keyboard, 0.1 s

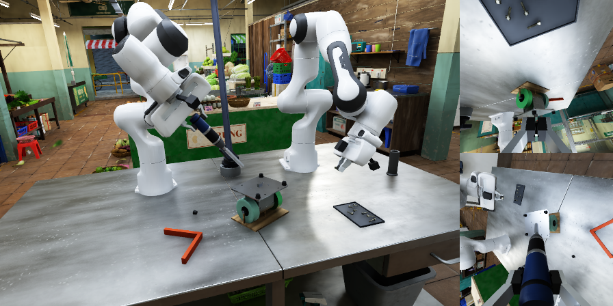R -102 168 831, 62 77 16, -63 61 -48, 31. L 361 372 928, -56 81 -15, 1 -17 -98, 3. Camera 541, -1 31 95, 100 5 0

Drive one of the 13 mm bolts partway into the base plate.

R> x31 L> a1 r2 w1 i2 q3 j1 x3
